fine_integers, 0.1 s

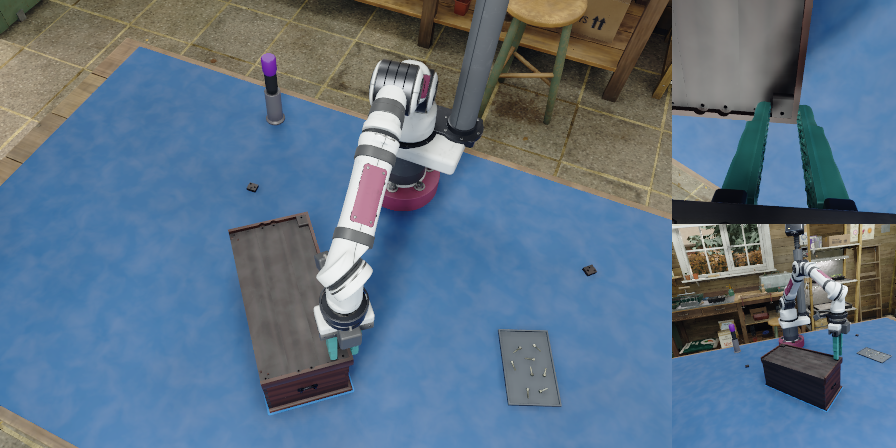R 494 75 168, 1 1 -100, -64 77 0, 24. Camera 835 221 1068, -51 -24 -82, -42 91 0
49446,7507,16797,-10684,29406,45,2375

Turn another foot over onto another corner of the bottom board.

48675,6584,19324,-10258,29653,237,3075
